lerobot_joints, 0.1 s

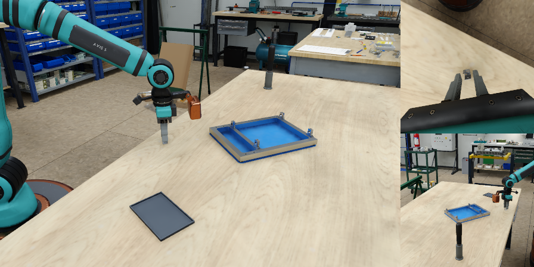R joints -25 3 115 0 61 -5, 591 252 29, 1 0 -100, -50 86 0, 27. Base. Camera 1029 -622 518, -29 85 -44, 94 33 0
{"j1.pos": -25.4, "j2.pos": 3.1, "j3.pos": 114.8, "j4.pos": -0.1, "j5.pos": 61.5, "j6.pos": -4.6, "grip.pos": 24, "forward.pos": 0.0, "left.pos": 0.0, "turn_left.pos": 0.0}

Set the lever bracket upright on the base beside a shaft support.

{"j1.pos": -25.3, "j2.pos": 3.4, "j3.pos": 115.4, "j4.pos": -0.1, "j5.pos": 60.6, "j6.pos": -4.7, "grip.pos": 24, "forward.pos": 0.0, "left.pos": -0.1, "turn_left.pos": 0.0}
